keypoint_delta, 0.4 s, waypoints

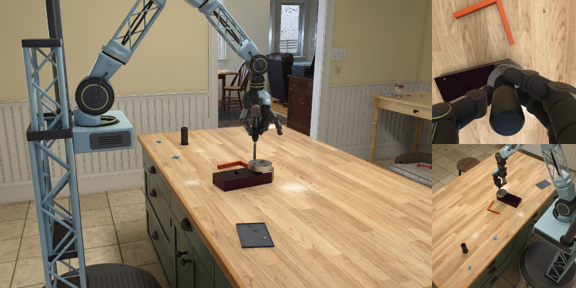R 169 392 1644, 2 100 7, 98 -3 19, 20, tips 0 -23 175, 30 8 177, 0 21 177, -30 95 176. Camera 1362, 0 26 96, 100 0 0

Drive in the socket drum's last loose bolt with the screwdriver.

R499504501515500502486501496t500518492i500493498m500481492r500501500
